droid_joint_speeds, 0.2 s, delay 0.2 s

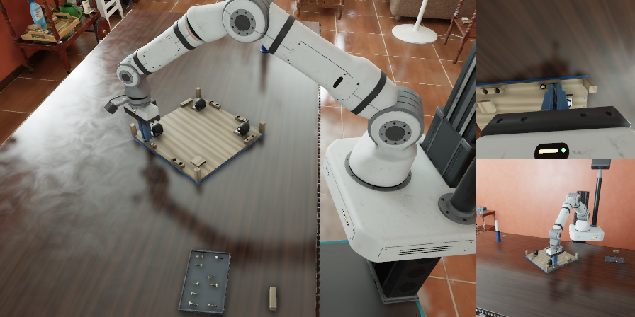R joints 24 56 71 0 53 -66, 676 -268 43, 1 0 -100, 67 -74 0, 4. Torso joints 455. Base. Camera 486 645 776, -7 -73 -68, -99 10 0

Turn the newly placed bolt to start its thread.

[0.00, 0.01, 0.00, 0.00, -0.01, 0.00, 0.99, 0.000, 0.000, 0.000, 0.00]
